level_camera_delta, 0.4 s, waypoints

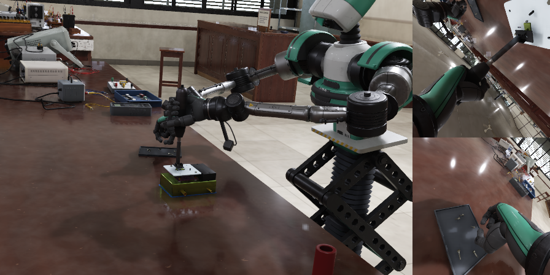R -113 519 1796, -7 100 0, -69 -5 72, 3, tips 18 33 107, 18 60 108, 7 43 74, -10 40 66, -21 39 59. L -106 331 1396, -95 11 -28, 26 -20 -95, 0, tips 36 -63 103, 20 -36 70, 5 -35 70, -9 -30 67, -21 -29 65. Base. Camera 540, 2 26 97, 100 -8 0

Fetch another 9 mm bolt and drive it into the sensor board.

R500500500500500500499t500501500i500500500m500500500r500500500l501500500 L501473500500500500500t499498499i502493486m499490486r499490484l498488482
